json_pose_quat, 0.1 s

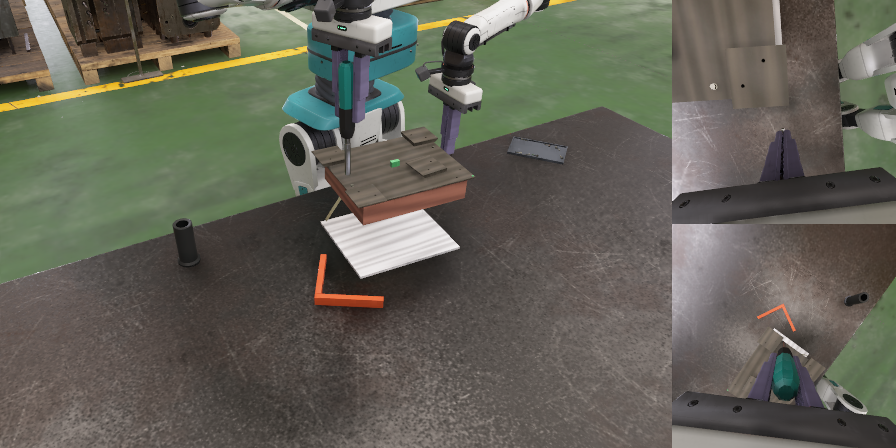R 426 -413 349, 0 0 -100, -99 -17 0, 27. L 387 -59 128, 0 0 -100, -97 23 0, 2. Base. Camera 1111 -1067 802, -60 54 -59, 67 74 0
{"right": {"position": [0.426, -0.413, 0.349], "rotation": [0.001, 0.765, -0.643, 0.000], "gripper": 0.027}, "left": {"position": [0.387, -0.059, 0.128], "rotation": [0.001, 0.619, -0.785, 0.000], "gripper": 0.002}, "base": [0.000, 0.000, 0.000]}

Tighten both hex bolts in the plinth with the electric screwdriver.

{"right": {"position": [0.429, -0.397, 0.351], "rotation": [0.001, 0.629, -0.778, 0.000], "gripper": 0.017}, "left": {"position": [0.387, -0.059, 0.129], "gripper": 0.000}}
